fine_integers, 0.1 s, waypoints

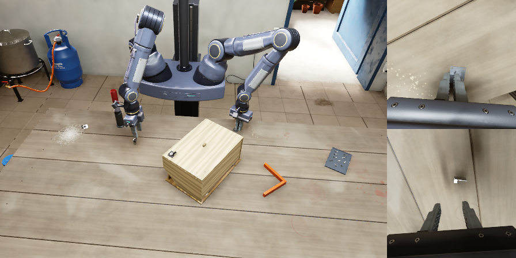R 405 -178 106, 2 5 -100, -99 14 -2, 41. L 227 323 19, 0 0 -100, -49 -87 0, 7. Base. Camera 1379 173 1033, -74 -6 -67, -9 100 1
40549,-17815,10632,-20245,23317,401,4064,22704,32296,1910,-30396,7915,-11,701,0,0,0

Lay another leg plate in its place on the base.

37786,-20574,8632,-18355,24846,524,4064,22713,32329,1996,-30435,7776,68,44,55,60,0
